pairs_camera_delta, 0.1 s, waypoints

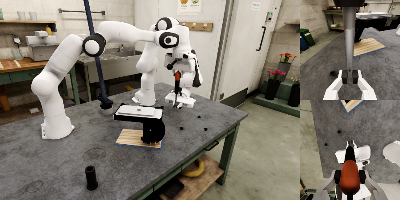R 173 -154 1101, -2 92 39, -75 -28 60, 34. L 175 41 1198, -48 54 -70, -87 -21 44, 10. Camera 649, 2 -91 -41

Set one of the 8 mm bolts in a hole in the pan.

R: position x=+0 y=-18 z=-7 rotation rx=+0.0 ry=+0.5 rz=+0.1 grip=-10 | L: position x=+15 y=-10 z=+22 grip=+1
